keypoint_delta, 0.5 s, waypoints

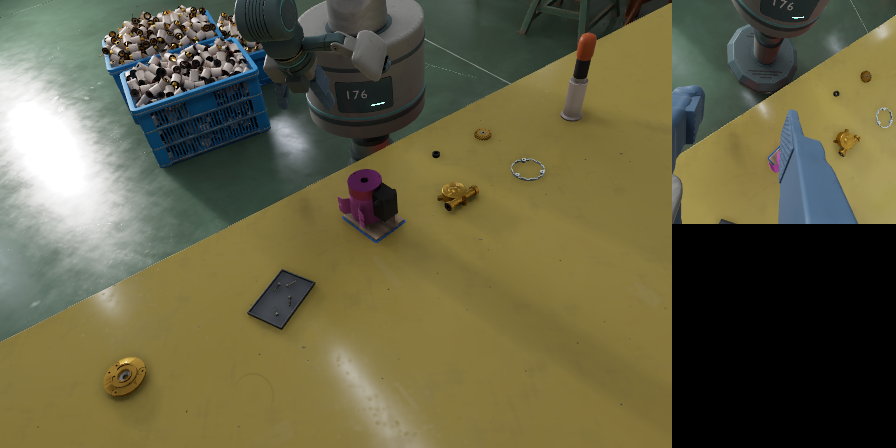R -93 559 899, 24 89 39, 95 -12 -30, 78. Base. Camera 781, -9 71 70, 99 13 0

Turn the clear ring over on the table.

R669562470547468551533465519
